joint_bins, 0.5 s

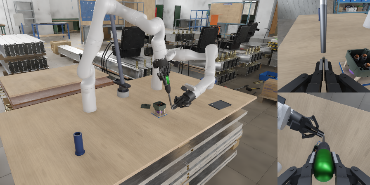R joints 35 23 16 86 -23 64 7, 500 -48 282, 7 29 -95, 35 -90 -25, 32. L joints -30 81 -60 92 -10 39 110, 514 34 91, -16 -91 -37, -99 17 0, 2. Camera 1218 -855 645, -71 59 -38, 64 77 1

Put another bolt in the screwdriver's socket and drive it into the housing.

134 130 135 130 124 125 131 68 128 128 128 128 128 128 128 0
